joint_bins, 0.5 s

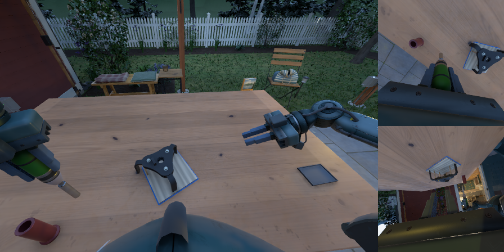R joints 43 80 -48 111 -43 58 -74, 403 -226 191, 10 86 -50, -99 11 -2, 21. L joints 100 77 -72 135 -69 107 -90, 289 287 262, 1 0 -100, 48 -88 1, 31. Torso joints 337. Base. Head -5 41. Camera 113 -7 513, 75 -6 -66, -8 -100 0

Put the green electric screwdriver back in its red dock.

130 128 129 128 128 129 130 50 126 207 142 123 126 148 46 0 125 128 128 128 128 128
